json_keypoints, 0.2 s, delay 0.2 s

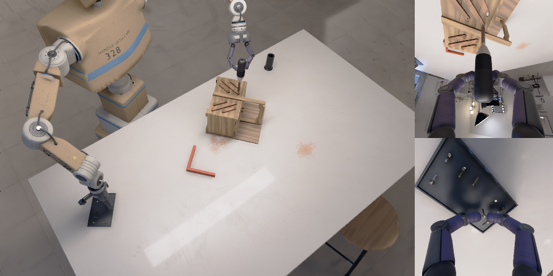R 332 -517 772, -6 2 -100, -96 28 6, 7, tips 0 -12 130, 0 12 130. L 578 186 1093, 40 -46 -79, 74 67 -1, 28, tips 0 22 145, 0 -23 146. Base. Camera 996 -780 2135, -28 47 -84, 85 52 0
{"right": {"points": [338.8, -518.9, 891.9, 344.7, -520.8, 771.3, 318.4, -513.2, 773.0], "thumb": [0.0, -12.4, 129.9], "index": [0.0, 11.6, 130.3]}, "left": {"points": [529.9, 241.4, 1188.0, 595.9, 202.1, 1092.8, 560.3, 170.1, 1093.3], "thumb": [0.0, 21.8, 145.3], "index": [0.0, -22.7, 146.3]}, "base": [0.0, 0.0, 0.000]}

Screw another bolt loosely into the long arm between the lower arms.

{"right": {"points": [338.5, -518.9, 892.0, 344.6, -520.8, 771.3, 318.5, -513.3, 773.0], "thumb": [0.0, -11.9, 129.7], "index": [0.0, 11.8, 130.5]}, "left": {"points": [529.7, 241.5, 1185.0, 590.1, 197.2, 1089.8, 565.6, 175.2, 1090.2], "thumb": [0.0, -5.3, 133.3], "index": [0.0, 18.2, 123.8]}, "base": [0.0, -0.1, 0.000]}
